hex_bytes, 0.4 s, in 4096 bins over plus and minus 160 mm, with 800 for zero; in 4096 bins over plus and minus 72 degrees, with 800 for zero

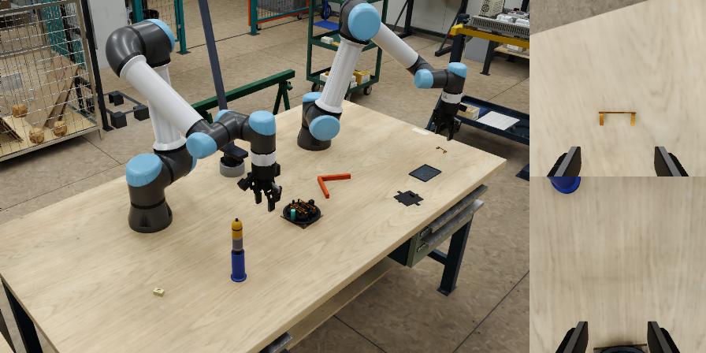R 1 918 1357, 2 100 1, -66 1 75, 53. L 752 980 1961, -1 100 0, 47 1 -88, 64. Camera 1067, 0 52 85, 100 0 0

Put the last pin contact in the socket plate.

7FE7FF80080080080061880280A8D3800800800400
